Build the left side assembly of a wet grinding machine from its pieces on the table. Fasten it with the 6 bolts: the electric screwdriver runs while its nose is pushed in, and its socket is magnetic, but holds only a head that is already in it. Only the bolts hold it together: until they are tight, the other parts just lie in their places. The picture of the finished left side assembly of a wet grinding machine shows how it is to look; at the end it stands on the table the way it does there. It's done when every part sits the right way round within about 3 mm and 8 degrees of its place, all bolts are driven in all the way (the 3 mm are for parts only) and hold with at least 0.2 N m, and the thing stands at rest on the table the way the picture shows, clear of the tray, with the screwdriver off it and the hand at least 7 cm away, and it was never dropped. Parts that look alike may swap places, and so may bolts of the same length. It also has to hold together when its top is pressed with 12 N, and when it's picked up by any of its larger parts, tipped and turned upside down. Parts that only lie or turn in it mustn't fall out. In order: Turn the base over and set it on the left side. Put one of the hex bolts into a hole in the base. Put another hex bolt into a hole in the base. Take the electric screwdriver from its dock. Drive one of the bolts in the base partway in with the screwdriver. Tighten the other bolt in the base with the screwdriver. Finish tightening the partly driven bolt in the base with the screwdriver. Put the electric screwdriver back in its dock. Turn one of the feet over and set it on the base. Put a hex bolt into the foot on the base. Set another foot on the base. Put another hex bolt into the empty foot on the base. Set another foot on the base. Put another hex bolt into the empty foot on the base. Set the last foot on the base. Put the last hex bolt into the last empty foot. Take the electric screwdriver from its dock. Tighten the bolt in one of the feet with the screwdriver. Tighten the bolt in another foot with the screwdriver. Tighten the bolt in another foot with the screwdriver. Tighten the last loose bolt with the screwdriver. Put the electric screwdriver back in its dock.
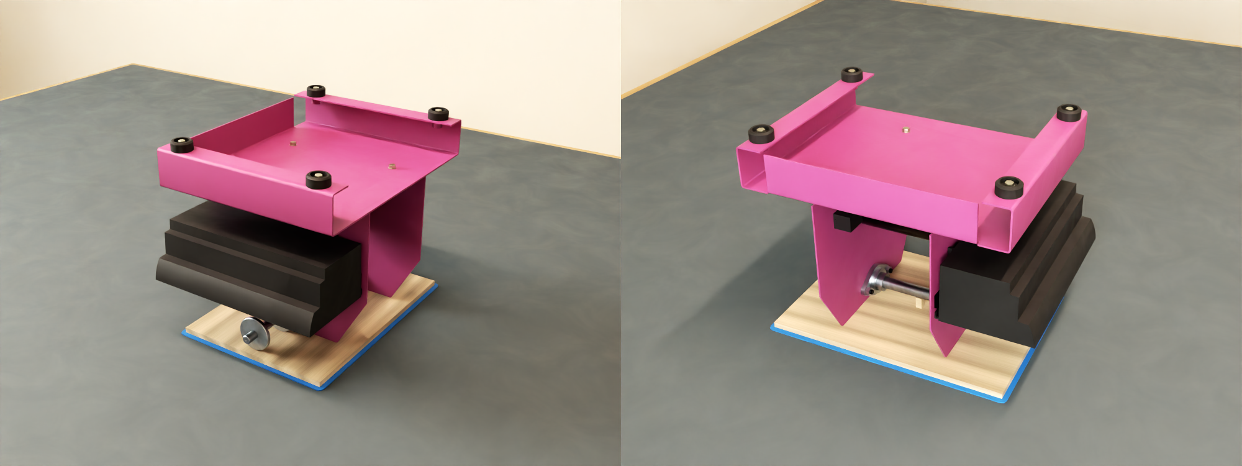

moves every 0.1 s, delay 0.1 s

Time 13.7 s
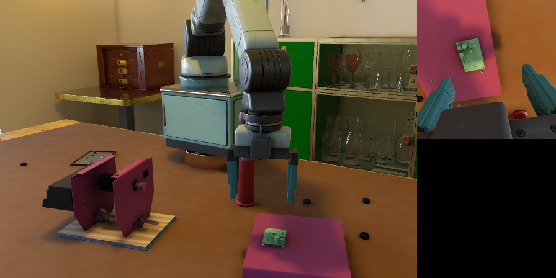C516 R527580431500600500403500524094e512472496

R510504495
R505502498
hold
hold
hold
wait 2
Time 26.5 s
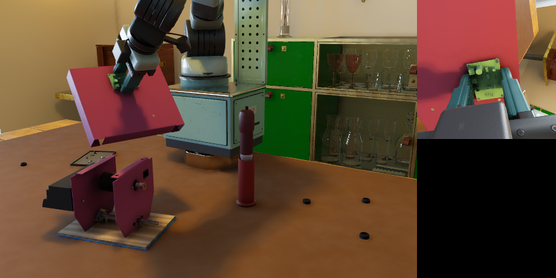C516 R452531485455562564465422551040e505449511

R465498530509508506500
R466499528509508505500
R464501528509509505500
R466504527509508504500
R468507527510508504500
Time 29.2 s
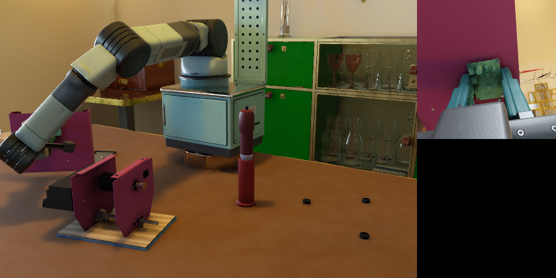C516 R392568534493501600500400501040e452515499

R500499500
hold
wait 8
R500501500
R499503500
R499504500
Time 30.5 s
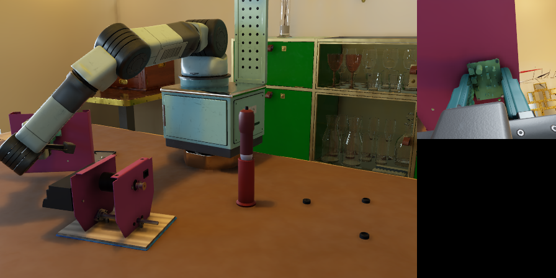C516 R392569534493500600500400500040e452516499

R500504500
R500505500500500500500
R499505500
R500504500
R501504500
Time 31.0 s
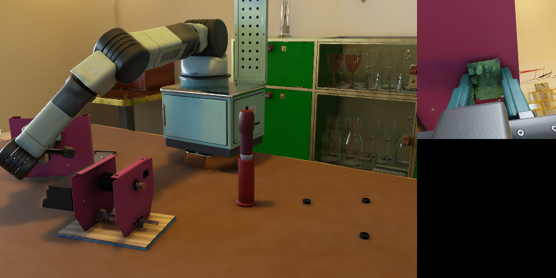C516 R391572533493500600500400500040e452518499

R500504500
R499504500
R500503500
R500502500
R500501499
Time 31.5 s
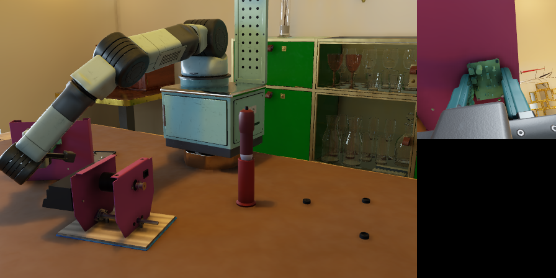C516 R391575533493500600500400500040e451521500

R500501500
R500502500
R500499500
hold
hold
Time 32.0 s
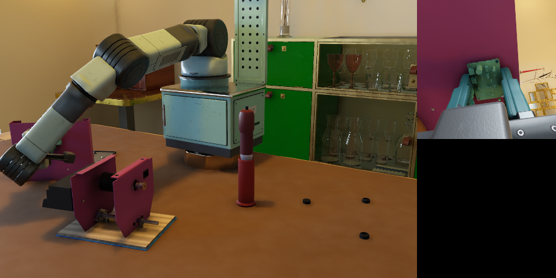C516 R391575533493500600500400500040e451521500

hold
hold
hold
R500499500501500500520
R500500500500500500500
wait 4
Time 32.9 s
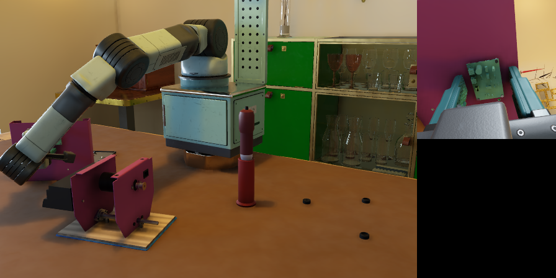C516 R391575533493500600500400500060e451521500

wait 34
R500500498
R500499488
R501498479497500501500
R503493480488501505500
R504487487479502509500
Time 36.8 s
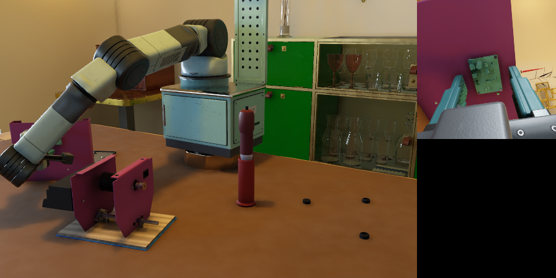C516 R391575528493502600501400502060e451522500

R504480498474503511500
R506473507472504512500
R508472509472505511500
R508473508472506511534
R507474507472508510500
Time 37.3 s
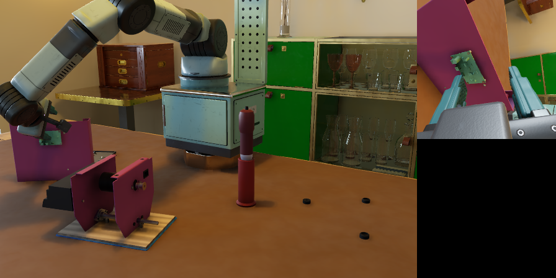C516 R394563528495546589521414546060e457486500

R507475506472509509500
R506476505473510507500
R505476505472511507500
R506479508473512506500
R507483510473512504500
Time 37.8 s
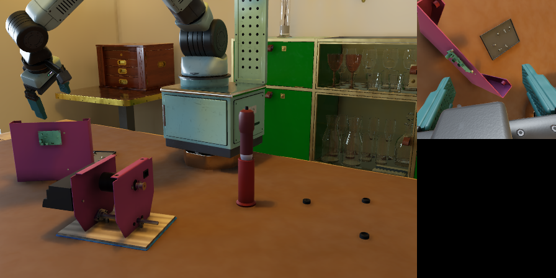C516 R398550531496584554543453577094e462452519

R508488513473512502500
R509492515473513501500
R511496516473514500500
R512500516474513499500
R512504517473513498500
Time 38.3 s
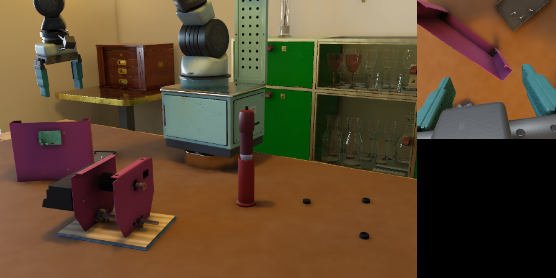C516 R403544539500600506564495577094e464433546

R511508515473513496500
R510512513473513494500
R508515509474512493500
R506520506473512492500
R504522505473512492500
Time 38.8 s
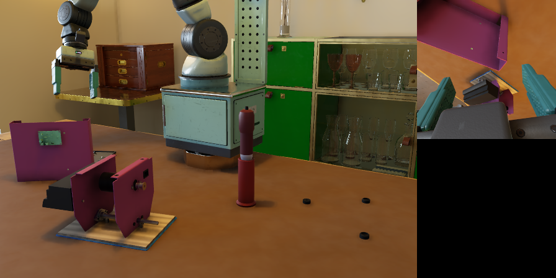C516 R408549546504590457582522553094e455431566

R503524505473511491500
R504525504473510489500
R505525505473508488500
R506525507473507487500
R506527508473506486500
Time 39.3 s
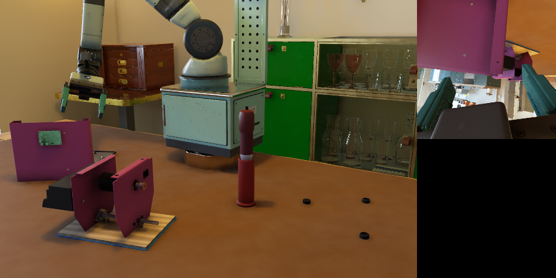C516 R411562549506557418594524523094e430451584

R505528509474505486500
R504528510476504487500
R504527510478503488500
R503521508484501491500
R502515505490500494500
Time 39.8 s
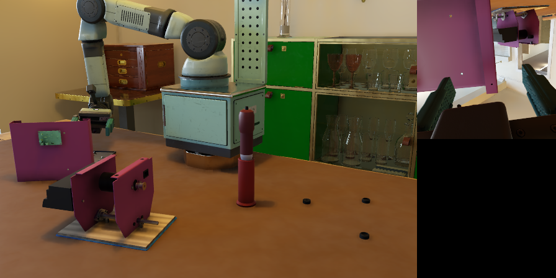C516 R413577554507511401600506507094e414490605

R501509503494500496500
R501504502
hold
hold
hold
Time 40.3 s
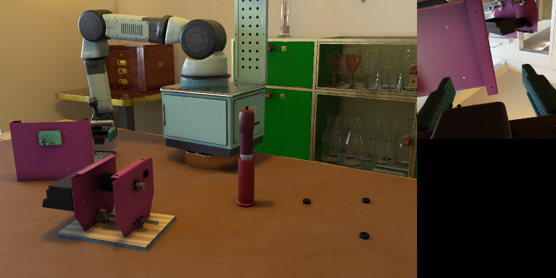C516 R414582556507500400600500507094e413500608

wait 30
R500501499500500500460
R500501492500500500460
R500501484500501500460
R501501481
R502501481
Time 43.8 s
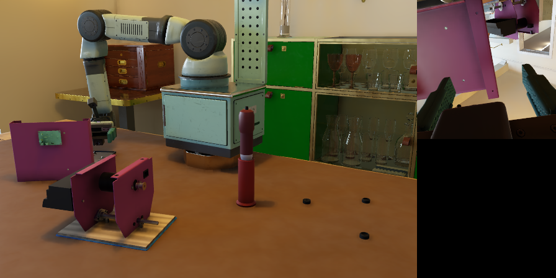C516 R414582552506500400600500506094e412500607

R502500480
R501500480499500500468
R500500482
R501500484500500500500
R501500486
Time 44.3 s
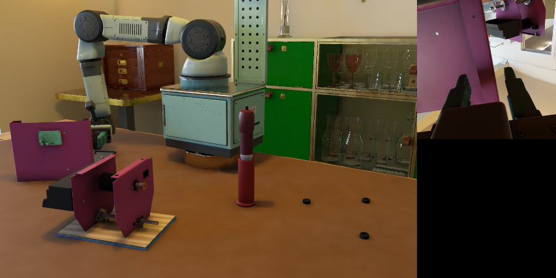C516 R415582542506499400600500506048e411501602

R500500487
R500500491
R500500495
hold
hold
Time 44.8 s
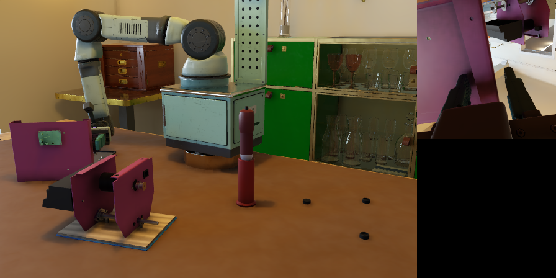C516 R415582536506500400600500506048e410501599

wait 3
R500500500500500500460
R500500500500500500460
R500500500500500500460
hold
R500500500500500500467
hold
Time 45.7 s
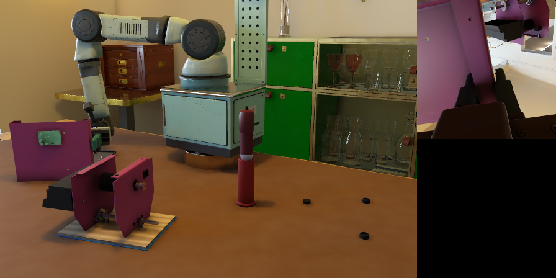C516 R415582536506500400600500506026e410501599

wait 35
R500499500
R500490500
R500477500e503477496
R501468498501501502500
R502466496503501503500
R501467492508501503500
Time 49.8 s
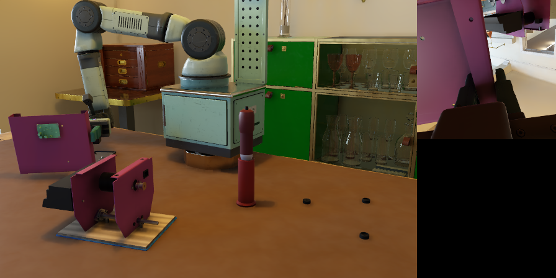C516 R415574536505501400600498505026e411492597

R502467487512502503500
R503467480514503503500
R503469474516504503500
R503474470518504503500
R504477467520505503500
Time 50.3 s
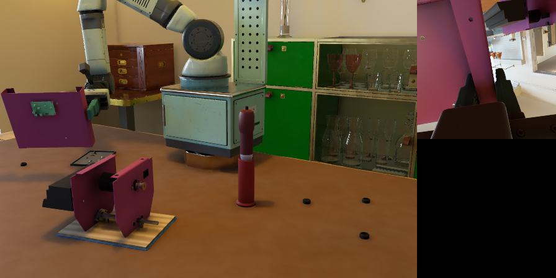C516 R417557527499526403600499499026e423461586

R507484464521505502500
R511491462522505500500
R514497461522506500500
R516501462521506501500
R517503463520505500500
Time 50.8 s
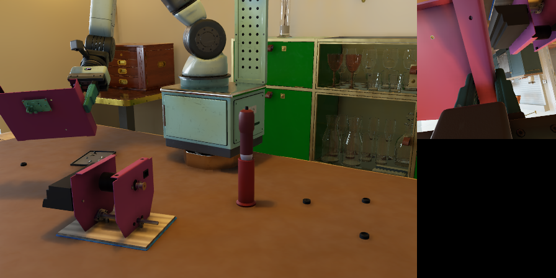C516 R421551509492559420599499490026e448436565

R515502464520504499500
R511500469516503499500
R506498480511502501500
R502498487507502501500
R501497486507502501500
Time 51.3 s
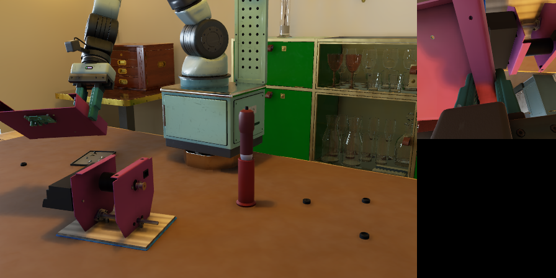C516 R430553490489584448598500480026e458433554

R502497487507501501500e468513521
R504496483509502500500e470516512
R508499473513503498500e475521488
R512503463517503497500e480526466
R513507461518504497500e485530454
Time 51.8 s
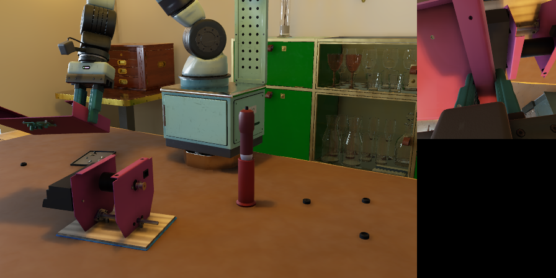C516 R432553480489593464597502475026e444441558

R513509462517504497500e492532449
R512511464515503497500e497532450
R510511469512502497500
R508509477509502499500
R505505486506502500500
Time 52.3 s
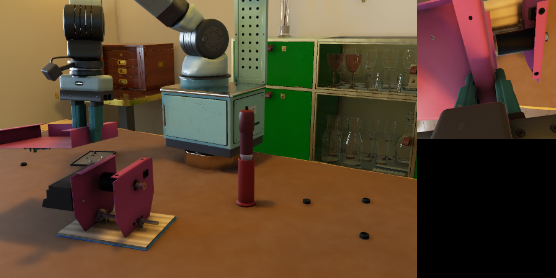C516 R439559460497600494595501468026e438459533

R503502492
R501500497502500502500
hold
hold
hold
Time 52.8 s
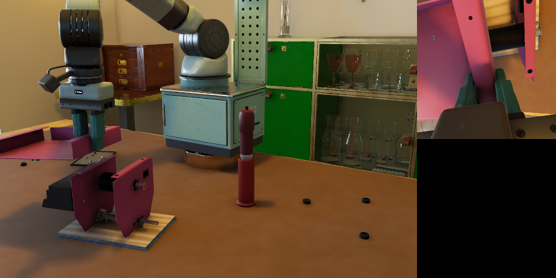C516 R441561456498600500594502467026e439464527

hold
hold
R499498501502500502500
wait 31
R500498500
R507498498
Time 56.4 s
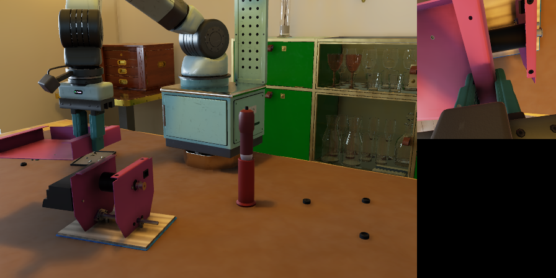C516 R441561456498600501594502467026e439464527

R518499496502500502500
R526498494502500503500
R530497493502500503500
R532498492502499503500
R533500493503499503500
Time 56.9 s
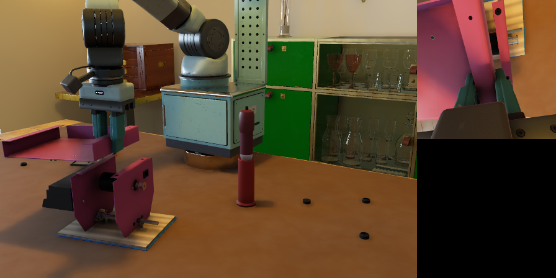C516 R453561453496600502594504467026e444463523

R533500493
R532499493502500503500
R526501495502500503500
R521504496502499503500
R512507498
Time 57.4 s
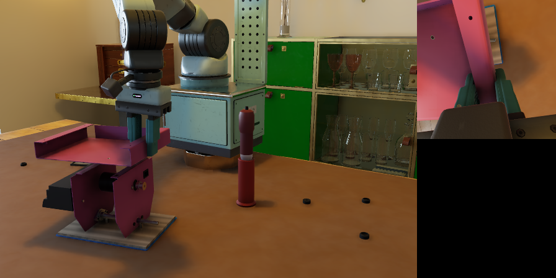C516 R469562450494600505594507467026e453463515

R506509500502500502500
R502507501
R501503500
hold
hold
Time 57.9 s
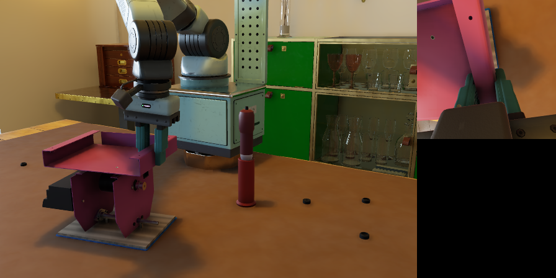C516 R473567449493600506594508468026e455465512

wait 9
R499500500
R499502500
R499503501
R500503501
R500503500
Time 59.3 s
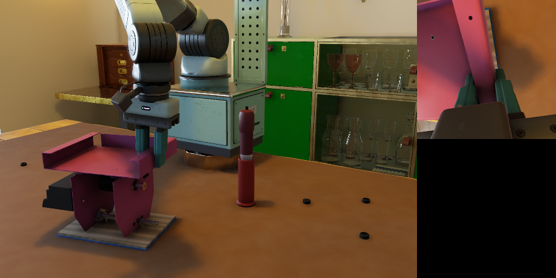C516 R473568449494600506594508468026e455466511

R500503500
R499502501
R499501501
R499500500
R500500500
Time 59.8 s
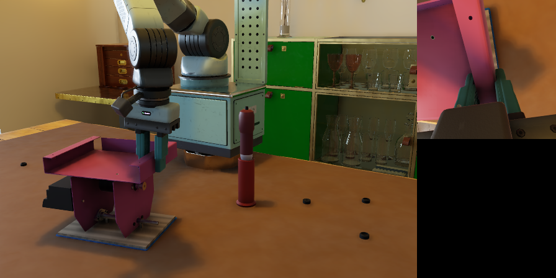C516 R473570449493600506594508468026e455467511

R500501500
R500498500
hold
hold
hold
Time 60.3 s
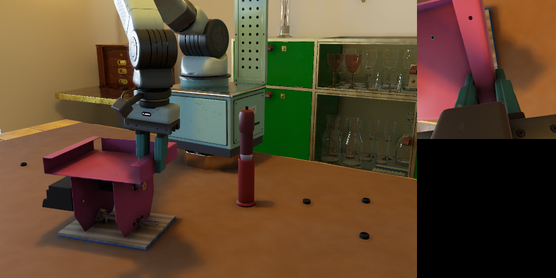C516 R473571449493600506594508468026e455467510

hold
hold
hold
R499499500
R499500500
R499501500500500502500
R500501500
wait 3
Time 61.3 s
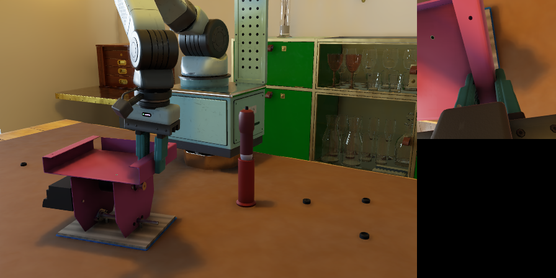C516 R472571449492599506594510467026e455468510

hold
hold
R500502500499500499524
hold
hold
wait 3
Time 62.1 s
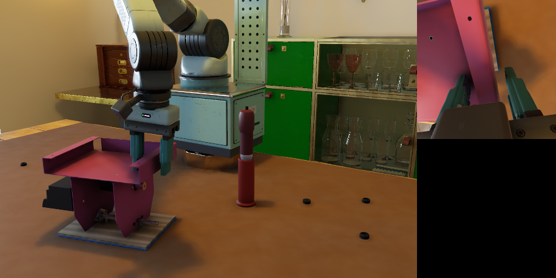C516 R472571449493600505594508467050e455468510

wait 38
R500497500
R500486500
R499476502
R496473507
R493475515499501500500
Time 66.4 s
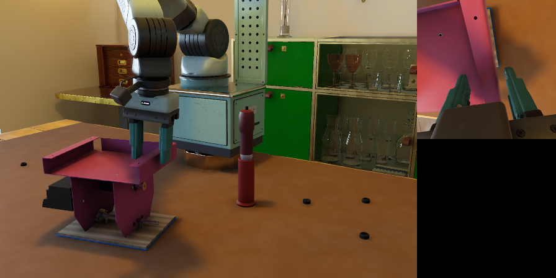C516 R472564450493600505594508467050e455464512

R486485528498501501500
R478495539497500501500
R474500545497500500500
R473500546497501500540
R472500544496501500540
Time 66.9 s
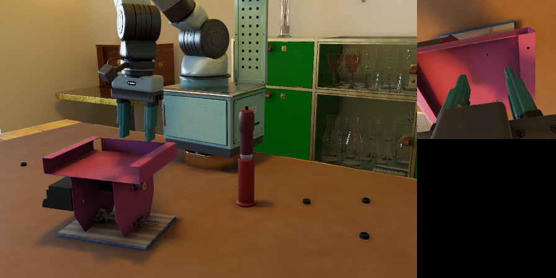C516 R462559468492600500594508466050e451451528

R472499541496501500540
R470500542497501501535
R469500541497500501500
R466500540496500501500
R464500540496501501500
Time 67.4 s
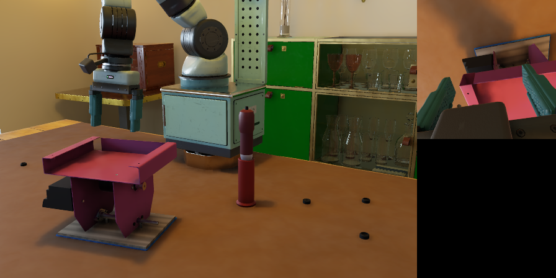C516 R447559489491599494593506465094e448441549

R463500541496501500500
R465499538497501500500
R466499539497501501500
R468499540496501501500
R470501540496501501500
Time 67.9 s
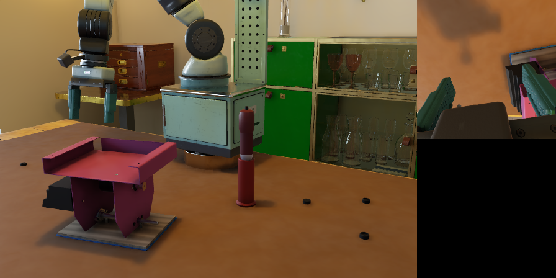C516 R427559510490599487593504463094e445438569

R471503542496501501500
R475505544496501501500
R480507544496501501500
R482510545496501501500
R484512545497500501500
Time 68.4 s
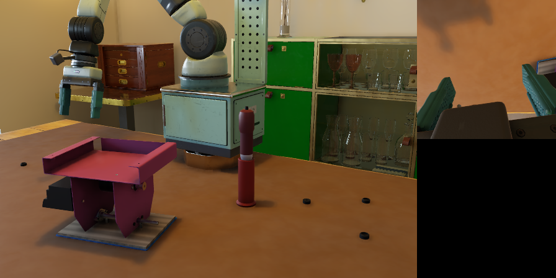C516 R412561536488597478592502461094e443439590

R485515547497500501500
R486518546496501501500
R487523546497501501500
R489525545497501501500
R490522541
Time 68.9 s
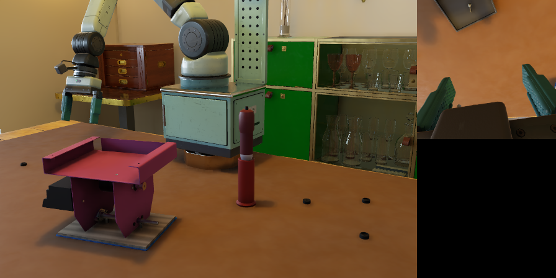C516 R404571561487595472592501460094e442448613

R491518537498501500500
R494513526
R497509517499500500500
R498504509
R499502504
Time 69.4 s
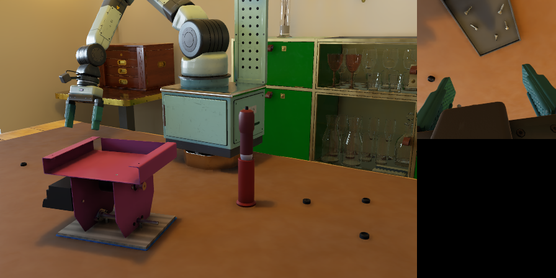C516 R401579576486594469591500460094e444460631

hold
hold
hold
hold
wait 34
R501505499495501504500
